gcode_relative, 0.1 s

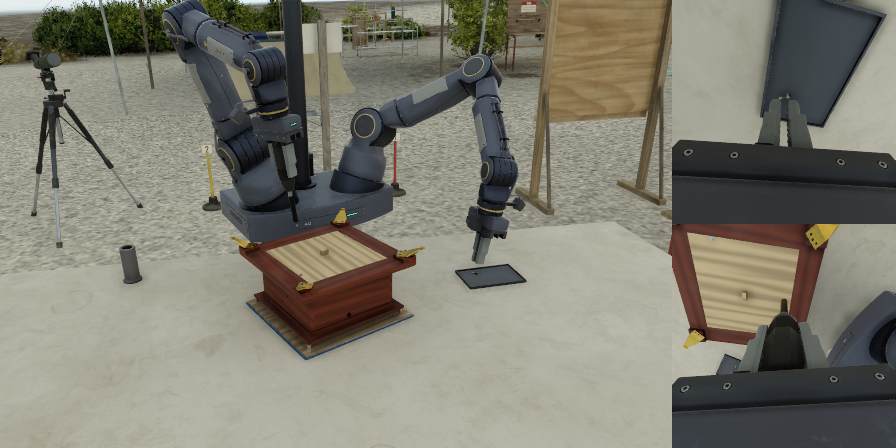R 376 -214 321, 2 12 -99, -95 -31 -5, 31. L 502 241 47, -3 -18 -98, 99 -16 0, 7. Base. Camera 1470 -656 659, -83 42 -37, 47 88 -3

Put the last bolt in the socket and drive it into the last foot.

T1 G91 G1 X-7.2 Y-17.8 Z1.1 A-1.5 B0.3 C0.0 S21.4
T2 G91 G1 X-0.7 Y-1.1 Z-0.3 A1.1 B-1.7 C-9.0 S8.5
